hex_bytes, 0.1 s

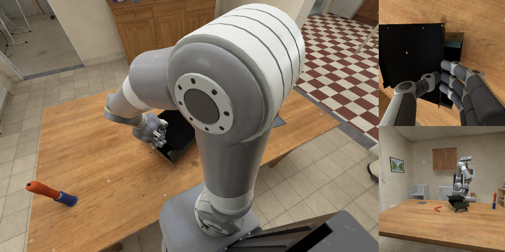R -135 592 404, 24 93 27, -61 36 -70, 0, tips 0 -14 174, 30 6 178, 0 6 177, -30 6 177. Base. Camera 775, 0 79 62, 100 0 0

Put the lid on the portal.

80280E816800800800FFF800800800800800800800800800800800800800800800
